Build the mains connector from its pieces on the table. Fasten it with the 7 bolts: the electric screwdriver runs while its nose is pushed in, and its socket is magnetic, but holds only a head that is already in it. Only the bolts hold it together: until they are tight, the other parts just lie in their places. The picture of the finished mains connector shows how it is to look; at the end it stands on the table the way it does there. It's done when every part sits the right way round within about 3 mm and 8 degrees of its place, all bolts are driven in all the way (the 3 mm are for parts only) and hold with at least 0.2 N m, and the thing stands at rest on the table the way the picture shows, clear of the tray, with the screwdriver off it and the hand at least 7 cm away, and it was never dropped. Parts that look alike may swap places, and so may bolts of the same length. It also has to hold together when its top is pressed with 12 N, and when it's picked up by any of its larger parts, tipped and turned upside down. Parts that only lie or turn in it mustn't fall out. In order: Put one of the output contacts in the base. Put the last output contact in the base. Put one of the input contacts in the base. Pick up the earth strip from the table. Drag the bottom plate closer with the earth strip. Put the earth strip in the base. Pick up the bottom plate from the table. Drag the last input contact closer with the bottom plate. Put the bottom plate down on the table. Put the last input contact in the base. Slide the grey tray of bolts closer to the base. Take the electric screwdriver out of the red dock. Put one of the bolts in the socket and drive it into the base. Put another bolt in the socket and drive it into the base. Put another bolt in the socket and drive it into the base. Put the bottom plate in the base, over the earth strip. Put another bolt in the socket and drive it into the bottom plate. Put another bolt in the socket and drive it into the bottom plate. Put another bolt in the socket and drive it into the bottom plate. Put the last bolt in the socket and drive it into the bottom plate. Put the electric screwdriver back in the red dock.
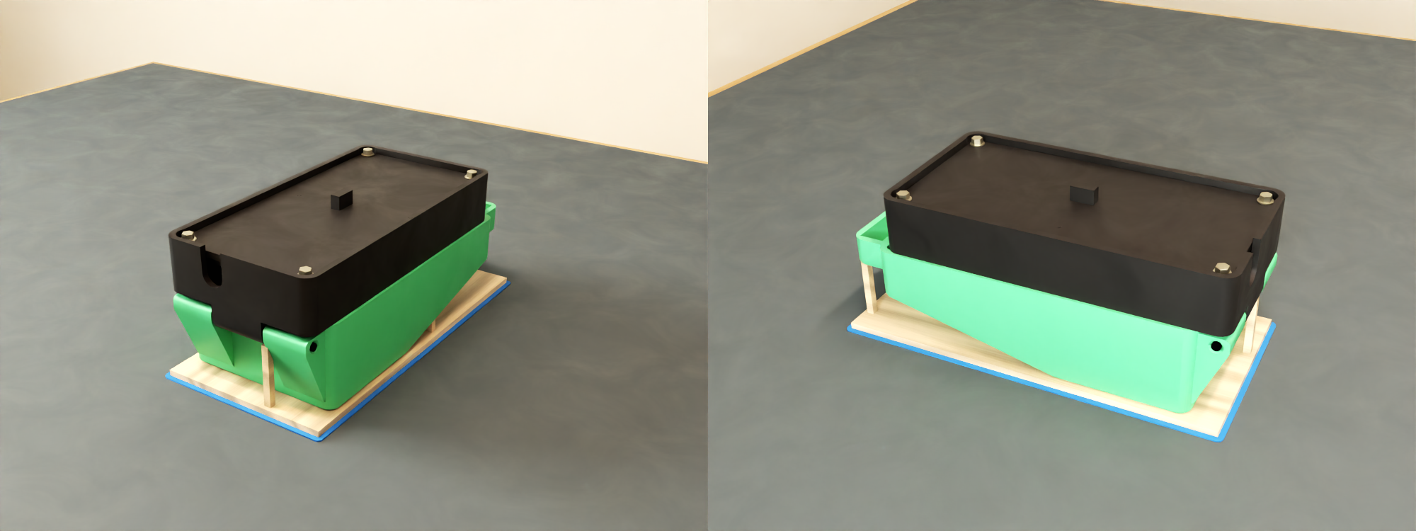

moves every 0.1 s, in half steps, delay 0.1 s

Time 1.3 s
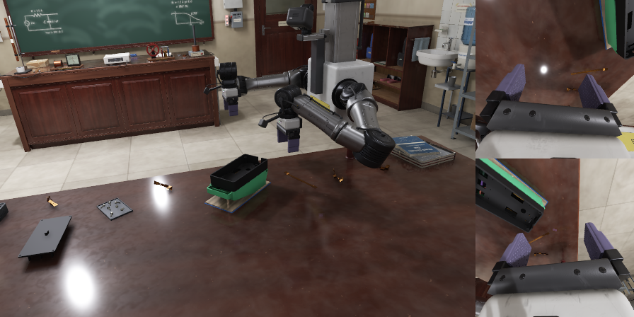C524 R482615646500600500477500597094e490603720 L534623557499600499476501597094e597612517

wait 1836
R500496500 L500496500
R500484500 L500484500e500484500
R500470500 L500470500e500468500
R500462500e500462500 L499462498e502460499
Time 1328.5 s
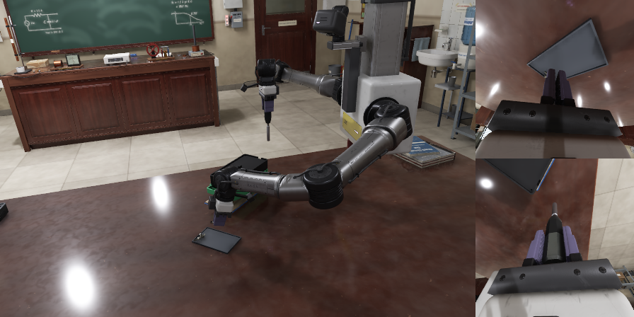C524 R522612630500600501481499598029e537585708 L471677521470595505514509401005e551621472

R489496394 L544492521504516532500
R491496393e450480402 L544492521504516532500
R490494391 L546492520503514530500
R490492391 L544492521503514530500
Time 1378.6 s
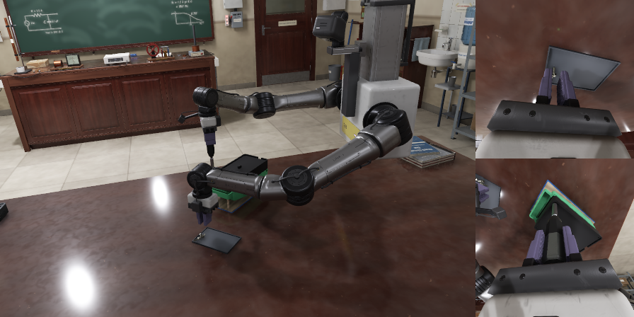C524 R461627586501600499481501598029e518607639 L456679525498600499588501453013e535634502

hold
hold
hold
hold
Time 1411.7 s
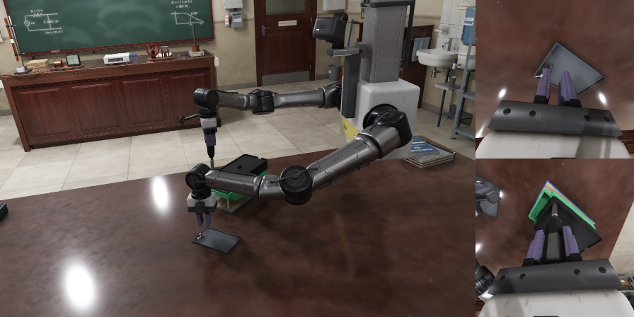C524 R462629587500600499481501598029e518605642 L456680524502600495600498493017e534635505

L501502497496464497504
R502502499 L503502496496464497500
R502502499 L503504496497464499500
R501500502 L503504496497464499500
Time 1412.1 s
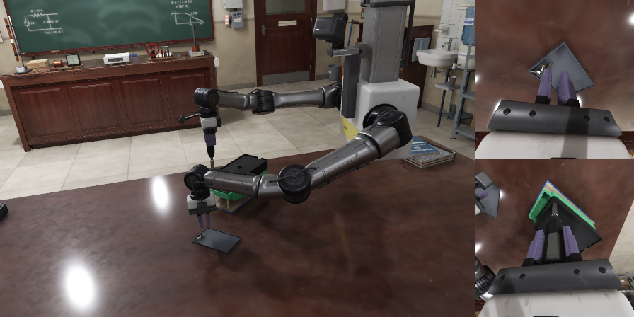C524 R462628587500600499481501598029e518605642 L456680523505600493598496521017e533635507

R501500502 L501502497496464497500
R501498502 L501502497496464497500
R501496502 L501502497496464497500
R501494502e500488500 L501502497496462497500
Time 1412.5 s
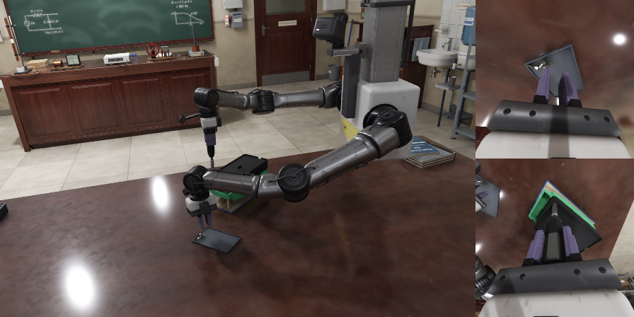C524 R462628587500600499481501598029e518605642 L457681522508599493587496549018e533635509

L499502498496462497503e495490512
R500490500e499486498 L499502498497464499500
R500492500 L500506496496464497504
R501484502 L501498497496464497500
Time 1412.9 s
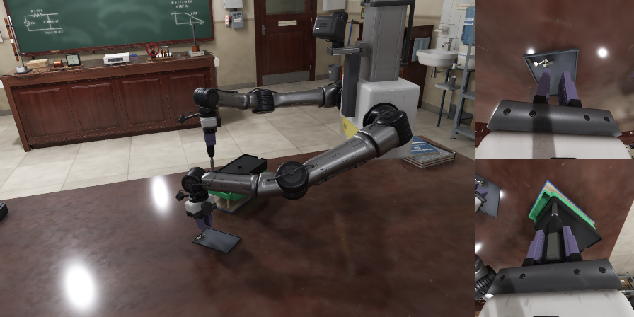C524 R462627587500600499481501598029e517604642 L457681522511599493573497569018e532634511

R498490501 L499504498496464497500
R500486500 L499500498497464499500
R502486499 L501502497496464497500
R500488500 L500502496496464497500
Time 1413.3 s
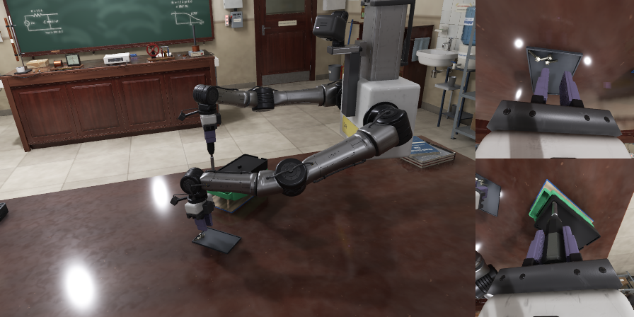C524 R462625587500600500481500598029e518602642 L457682521514599494551498586022e531632513

R498488501e500484500 L499502498496464497503
R498488501 L499502498496464497500
R500486500 L501506497496466497504
R502488499 L503512496497472499500
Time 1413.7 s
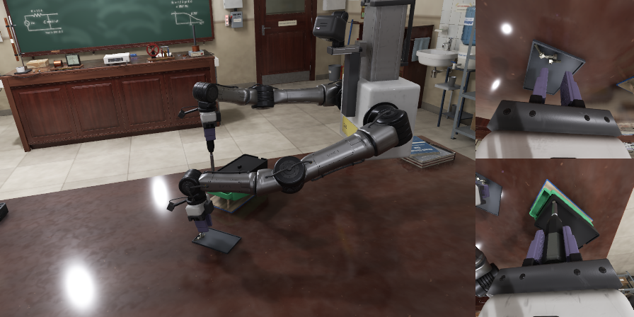C524 R462622587500600500481500598029e518599642 L457682520517598496524500597026e530631516

R499490498 L503518498498480501500
R500492500 L503520498500490500500
R500494500 L502518499
L501508502500500500500
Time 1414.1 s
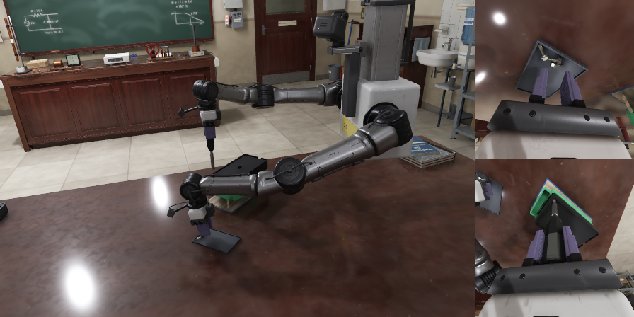C524 R462621587500600500481500598029e518598642 L458686520517598497515500599026e530633516

L500502500
hold
hold
hold
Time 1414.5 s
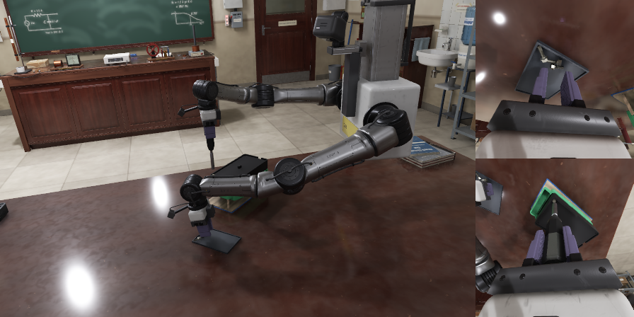C524 R462621587500600500481500598029e518598642 L458687520517598497515500599026e530633516

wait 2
L500502500
L500506500
L501508502
L501510502
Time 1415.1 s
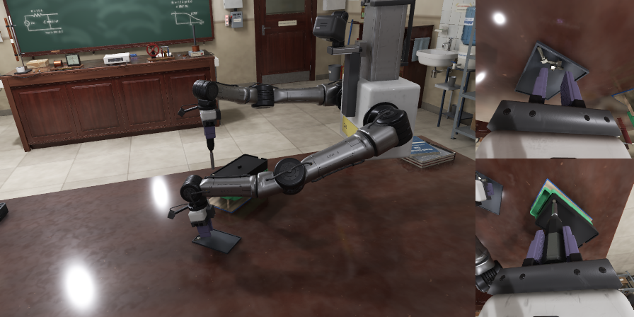C524 R462621587500600500481500598029e518598642 L458688520517598497515500599026e531633516

L500510500
L502508499
L500506500
L500504500
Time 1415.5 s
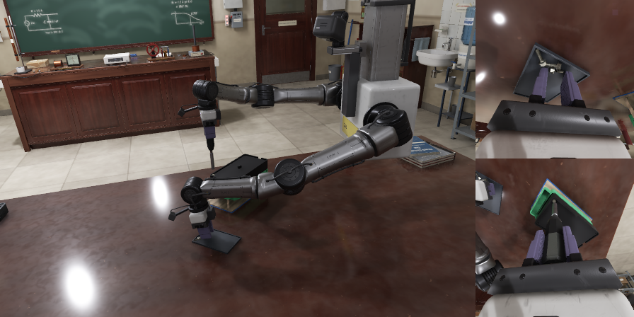C524 R462621587500600500481500598029e518598642 L458689520517598497515500599026e531634517

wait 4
L500500500500500500497
L500500500500500500496
L500500500500500500509
hold
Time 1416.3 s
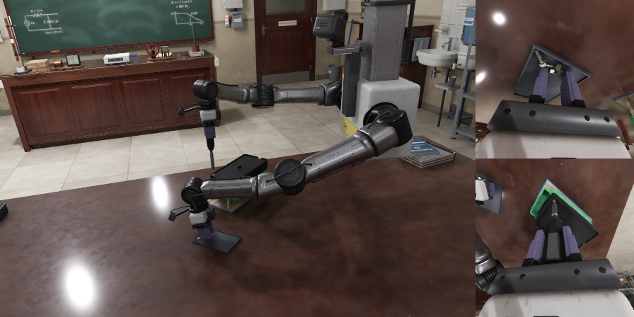C524 R462621587500600500481500598029e518598642 L458690520517598497515500599026e531634517

hold
L499500498500500500497
hold
hold
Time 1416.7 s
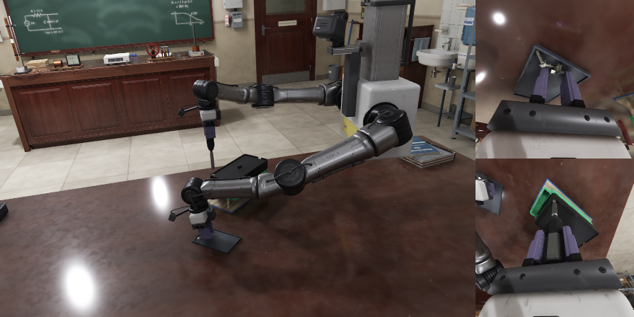C524 R462621587500600500481500598029e518598642 L458690520517598497515500599025e531634517

hold
L500500500500500500509
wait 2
L500500500500500500497
hold
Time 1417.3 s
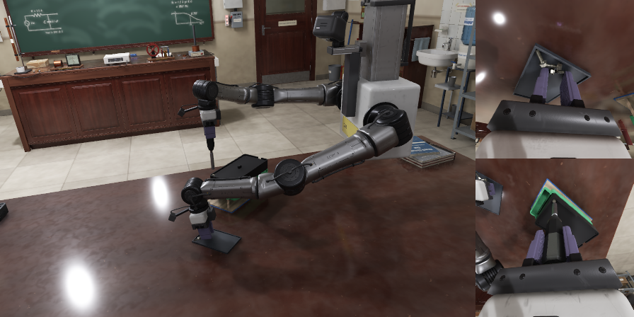C524 R462621587500600500481500598029e518598642 L458690520517598497515500599024e531634516

hold
L499500498500500500509
L499500498500500500497
L500498500
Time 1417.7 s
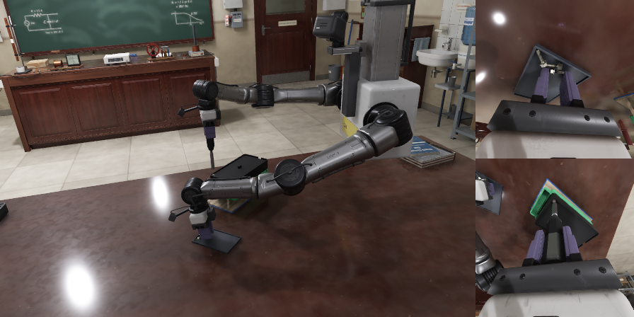C524 R462621587500600500481500598029e518598642 L458690520517598497515500599023e531634516

L503496501
L507496496500500500509
L511498491
L516500488500498500509
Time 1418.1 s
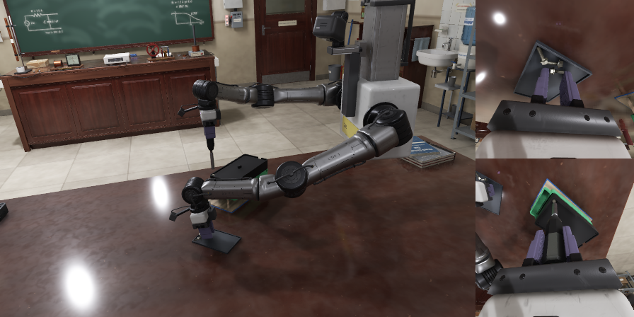C524 R462621587500600500481500598029e518598642 L460689519517598497515500599023e532636513

L518500488
L515504489
L508502493500502500515
L503502498500502500505
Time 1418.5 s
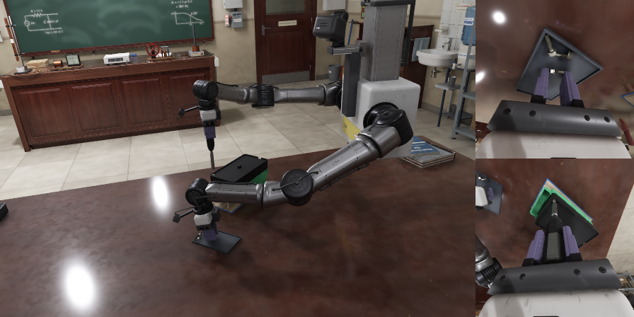C524 R462621587500600500481500598029e518598642 L463690517517598497514500599023e535639508

L500500500500500500500
hold
L497498499500500500497
L497492499500500500497
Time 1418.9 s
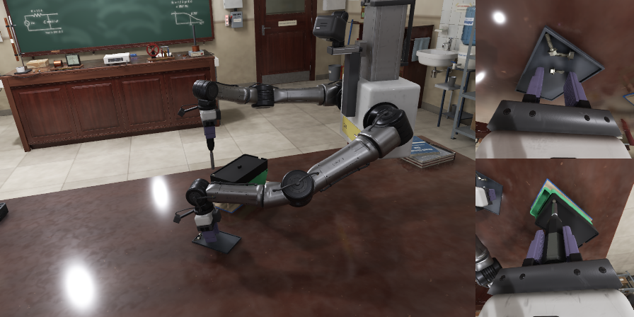C524 R462621587500600500481500598029e518598642 L463690517517598497514500599033e535640508

L497486502500502500500
L497480502501508502497
L497478502501516502500
L497482499503526501500
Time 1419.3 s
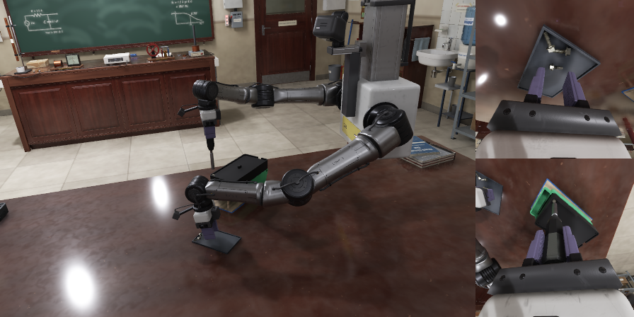C524 R462621587500600500481500598029e518598642 L462686517516599497519500598034e535639508

L498486501504532503500
L499490503504536503497
L500492504504536503500
L500490504504536503500
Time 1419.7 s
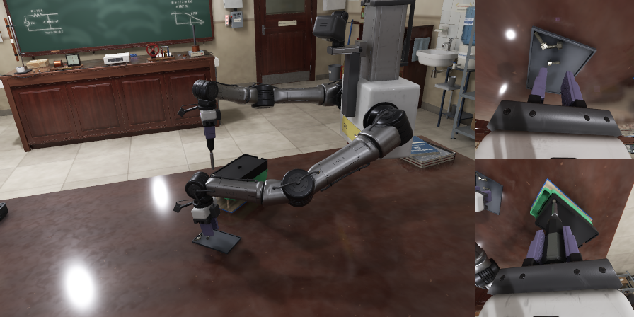C524 R462621587500600500481500598029e518598642 L462684518514599495541498591028e535638506

L499490503504536503500
L498490501504536503500
L497490504504536503500
L497490504504536503500
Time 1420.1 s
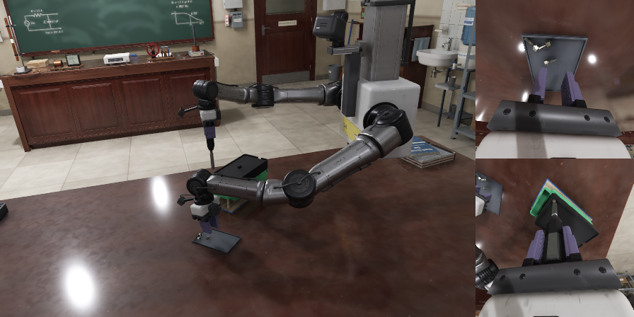C524 R462621587500600500481500598029e518598642 L462681518511599494567497575028e536638503

L497492504504536503500
L499494503504536503500
L499498503504536503500
L497500502504536503500
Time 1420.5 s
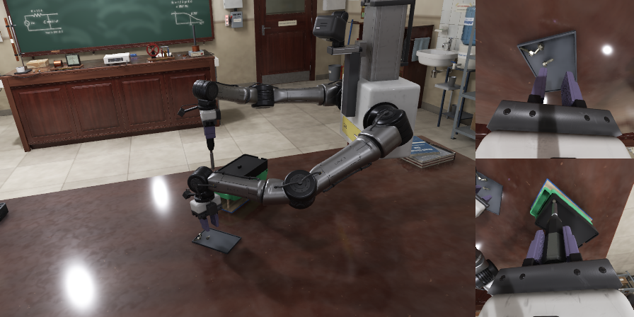C524 R462621587500600500481500598029e518598642 L461680519508600494584496554028e537638502

L497498502502536503500
L497496504502536503500
L497498504504536503500
L497498504504536503500
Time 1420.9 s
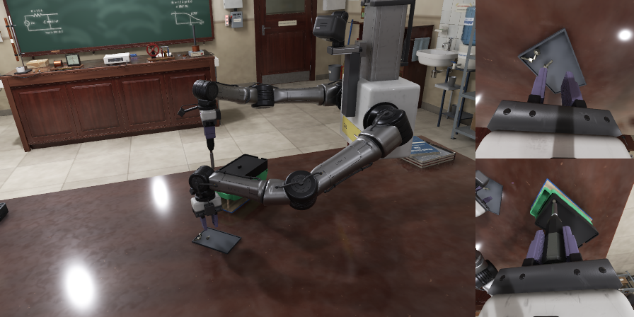C524 R462621587500600500481500598029e518598642 L461680520505600494596497529028e537638500

L497498504504536503500
L497498504504536503500
L497498502504536503500
L497498504504536503500
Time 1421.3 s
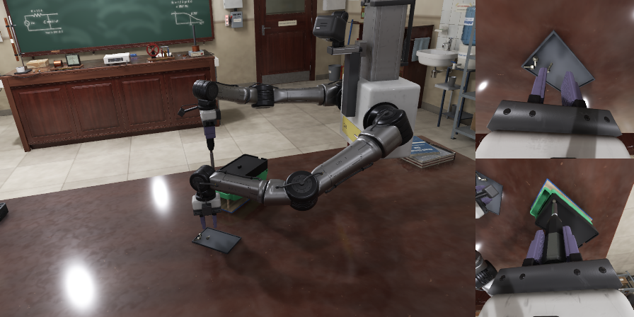C524 R462621587500600500481500598029e518598642 L460679520502600496600498506028e538637499

L497498504504536503500
L497498504504536503500
L497496504504534503500
L497498504501526502500
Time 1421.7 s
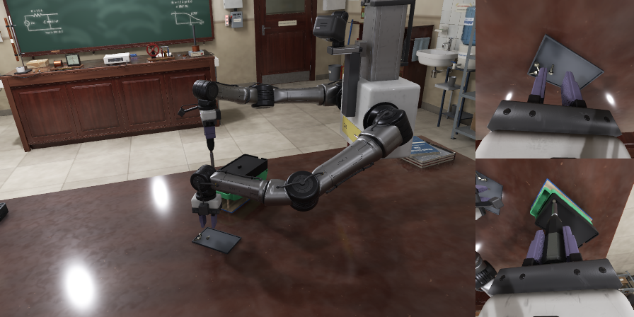C524 R462621587500600500481500598029e518598642 L460679521500600498598500479028e538637498

L499500503501516502500e499492494
L501500502501508502500
hold
hold
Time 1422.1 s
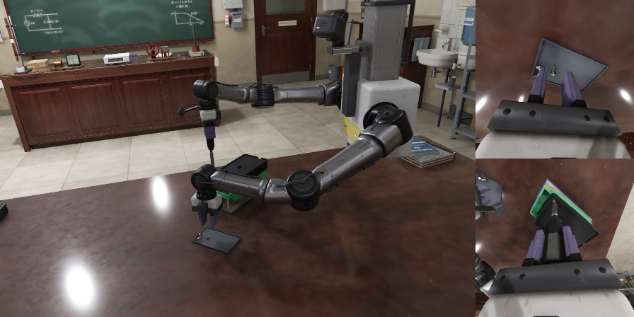C524 R462621587500600500481500598029e518598642 L460679522498600499595501469028e538636497

hold
hold
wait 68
L498502501499500498497
L498506501499500498496
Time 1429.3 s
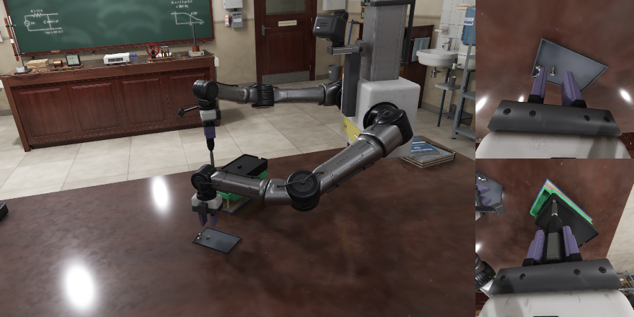C524 R462621587500600500481500598029e518598642 L460679522499600498595500469028e538636497

L498514501500500500509
L500522500
L500528500500502500497
L498530501500502500497
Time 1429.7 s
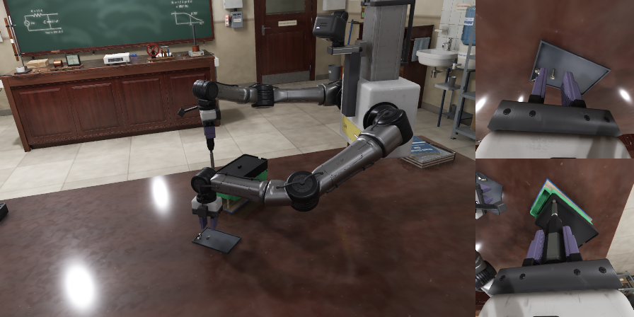C524 R462621587500600500481500598029e518598642 L460682522499600498595500469027e538637498

L498530501
L500530500
L500526500500500500497
L500518500
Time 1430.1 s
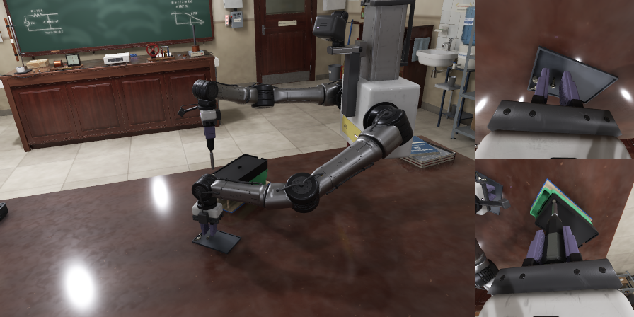C524 R462621587500600500481500598029e518598642 L460690522500600498595500468021e538640500

L499510498
L499504498500500500496
L500500500500500500509
L500500500500500500509
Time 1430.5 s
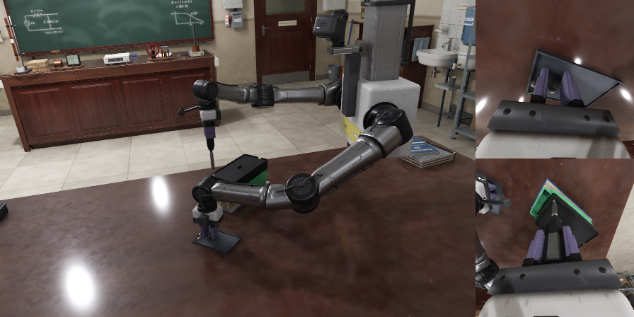C524 R462621587500600500481500598029e518598642 L460691522500600498595500468024e538640500

L500500500500500500497
L498500501500498500497
L498500501500498500497
L500500500500500500500
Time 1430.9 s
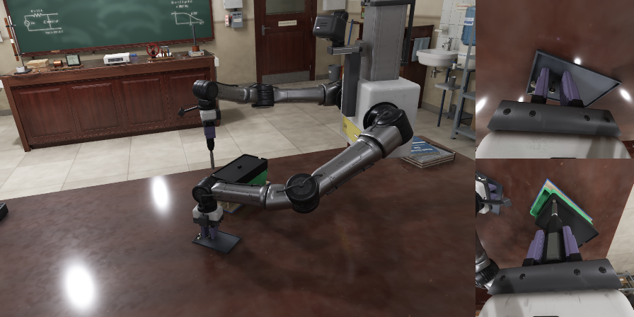C524 R462621587500600500481500598029e518598642 L460691522500600498595500469015e538640500

L500500500500500500497
L500500500500500500497
hold
L499500498500500500497
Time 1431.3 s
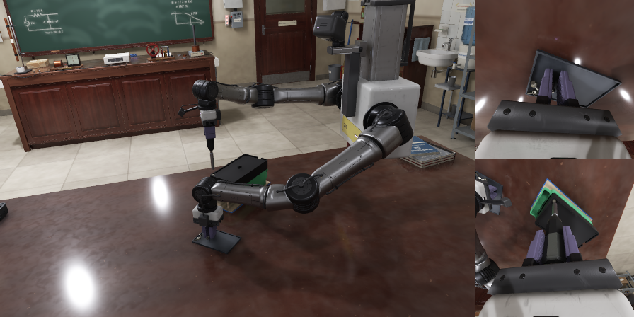C524 R462621587500600500481500598029e518598642 L460691522500600499595500468012e538640500

hold
L500500500500500500497
hold
hold
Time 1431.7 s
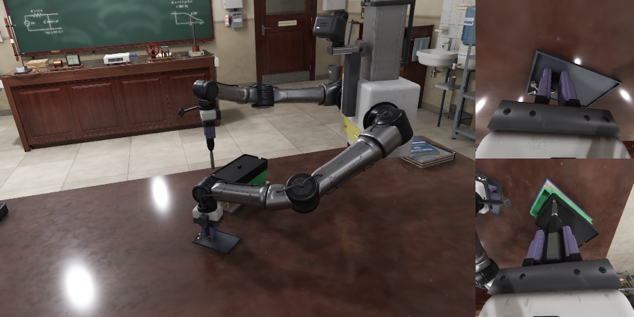C524 R462621587500600500481500598029e518598642 L460691522500600499595500468014e539640500

L497500499500500500497
L497500499500500500497
hold
L500500500
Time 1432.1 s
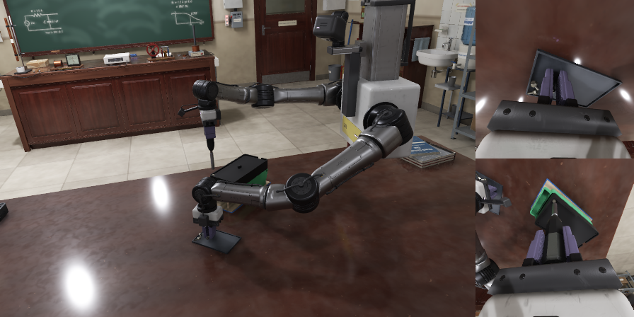C524 R462621587500600500481500598029e518598642 L460691522500600499595500468005e538640501

L500500500500500500497
hold
hold
L500500500500500500509
hold
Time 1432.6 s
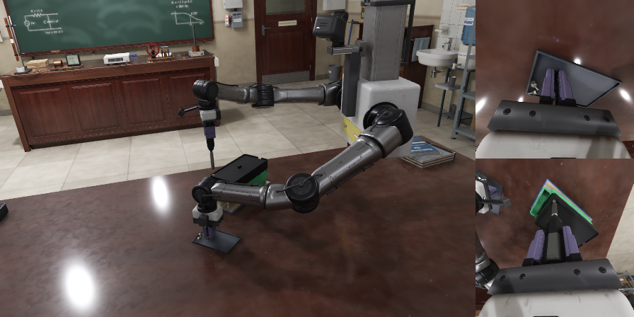C524 R462621587500600500481500598029e518598642 L460691522500600499595500468005e538640501

L500500500500500500497
hold
L500500500500500500497
hold
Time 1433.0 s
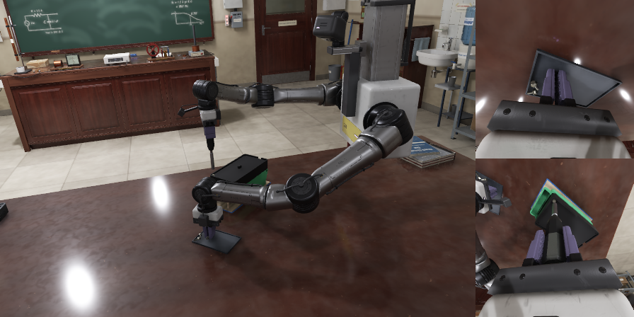C524 R462621587500600500481500598029e518598642 L460691522500600499595500468006e538640500

hold
hold
hold
hold
L500500500500500500509
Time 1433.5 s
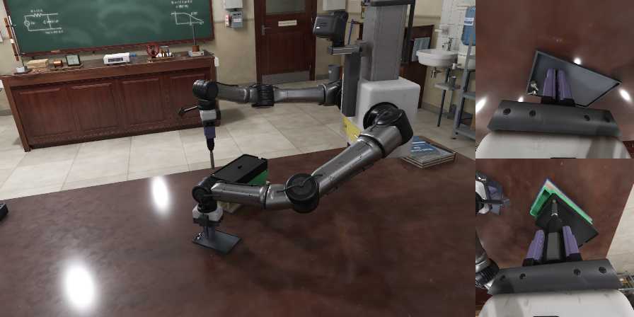C524 R462621587500600500481500598029e518598642 L460691522500600499595500468004e538640500

hold
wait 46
L498498501
R503492498 L498490501
R506484494500498500500e500486500 L500478500
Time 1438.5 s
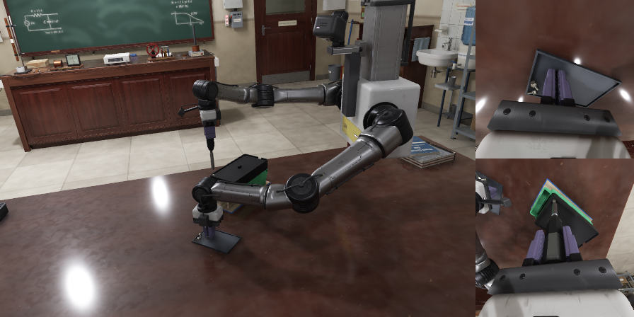C524 R462621587500600500481500598029e518598642 L460690522500600499595500468005e538640500

R510474490500494500500e503474501 L502460499499502503500e501488486
R516468484500492500500e503466501 L503450501497504504500
R525472479500490500500e503468501 L511458503496510509500
R531474473500486500500e504468503 L520466507494516515500
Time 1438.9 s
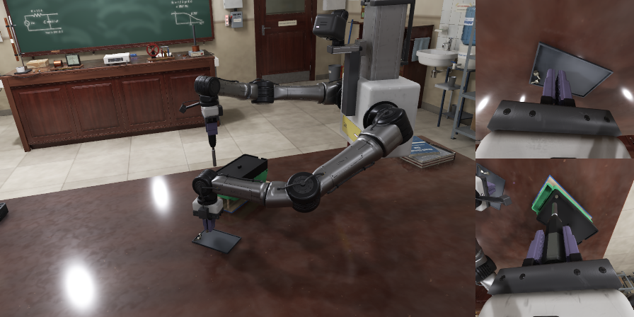C524 R466615584500600500475500597029e518592642 L461681522496600497594503465005e540637496

R534486472500484500500e504478500 L530484508492520518500
R537490468500484500500 L533490509492524523500
R539494467500484500500e503486496 L533496509490526524500
R540492466499484498500e503476496 L531490510490526524500
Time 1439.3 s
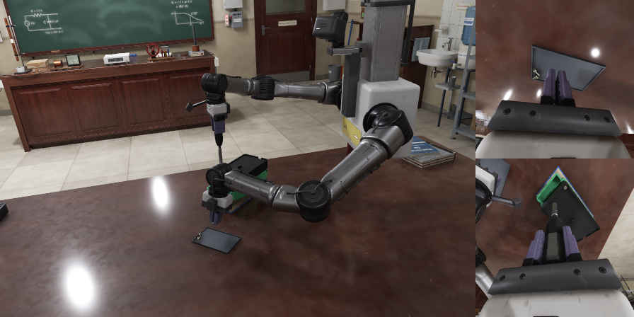C524 R474613577500600500464500593029e519588641 L467678524479597493585515449005e547641486

R539496467500484500500 L531494510490526524500
R539496467500482500500 L531496510491524525500
R540494466500482500500 L534494511491524525500
R539494467500484500500e505486488 L534494511490526524500
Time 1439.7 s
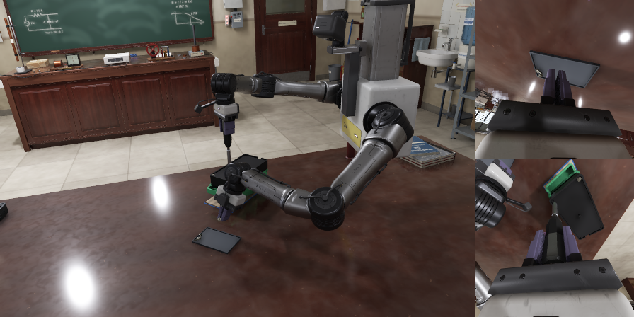C524 R482612570500600500452500588029e519586640 L474676527460591492570525434005e554642478

R539494467500484500500e508474489 L532492512489526525500
R537494468499484498500 L530492513490526524500
R538494465499482498500 L532492512490526524500
R538496465500482500500 L533492509490524524500
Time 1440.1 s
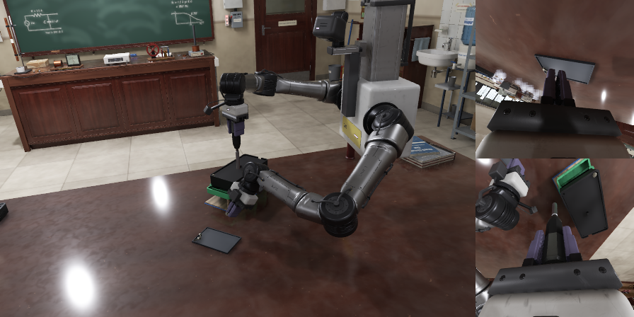C524 R489611564501600500444501583029e520583638 L480675529445583494554529421005e560643472

R540494466500482500500 L532492512491524525500
R540494466500484500500 L533492514491526525500
R539494467500484500500 L533492514489526525500
R539496467500484500500e506490478 L534492511489526525500
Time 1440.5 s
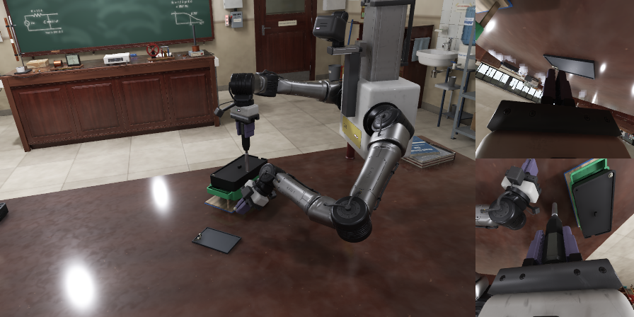C524 R498611557500600500433500575029e521583633 L488673532430571500532531411005e567643467

R539496467500484500500 L535492513491526525500
R537496468500482500500 L536492514491526525500
R539496467500482500500 L534492515490524524500
R539494467500484500500e511484475 L533490514490524524500
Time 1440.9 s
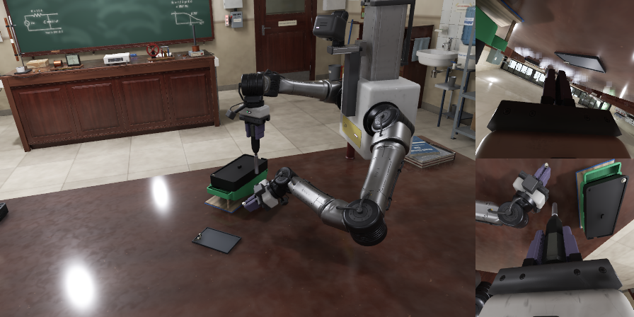C524 R507610549500600500423500564029e523582627 L496671535418556510506527404005e576643461

R537496468500484500500e514474476 L533490514491526525500
R530500472500486500500 L535490513491526525500
R522510481500490500500 L537492516490526524500
R513518490 L537492516489526525500
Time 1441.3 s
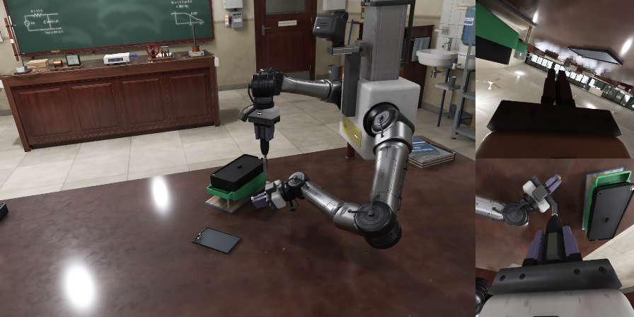C524 R514611543500600500417500556029e525579622 L504669538412542523484519403005e584643456

R505526497 L536492514489526525500
R502530499 L536490514491526525500
R498530501 L536490512492524523500
R498528501e496510505 L535492513492522523500
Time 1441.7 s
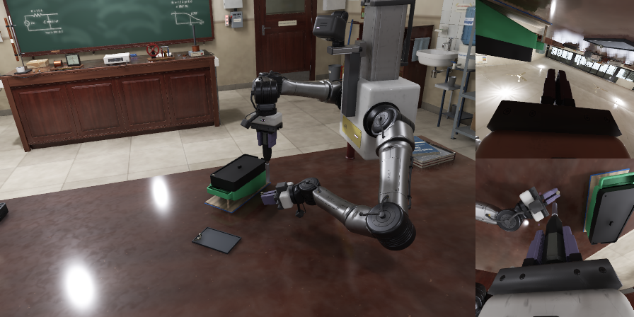C524 R515617543500600500417500556029e524583623 L512667542411528537463507407005e591642453

R500520500 L526494510494518517500
R500512500 L517496509495512512500
L506498503497506506500
hold
